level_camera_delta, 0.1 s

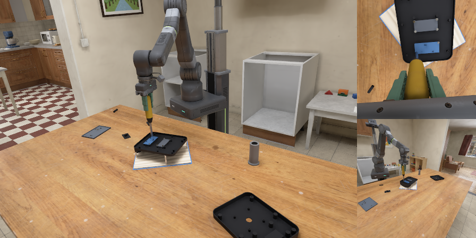R -174 407 1103, -3 100 1, -43 0 -90, 34. Base. Camera 630, -3 40 92, 100 8 0

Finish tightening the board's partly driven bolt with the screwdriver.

R500504501500500499466
